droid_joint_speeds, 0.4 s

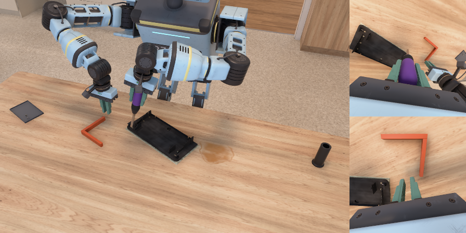R joints 137 43 -126 119 -88 63 79, 437 -208 92, 1 1 -100, -14 -99 -1, 14. L joints 120 15 -79 87 -82 88 -107, 505 -23 242, -4 -25 -97, 1 -97 25, 34. Torso joints 396. Base. Camera 1341 382 942, -73 -22 -65, -30 95 1

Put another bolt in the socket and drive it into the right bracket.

[-0.09, 0.55, 0.08, -0.19, -0.06, 0.20, 0.30, 0.85, 0.00, -0.01, 0.00, -0.01, 0.00, 0.00, 0.00, 0.77, -0.001, 0.000, 0.000, 0.000]
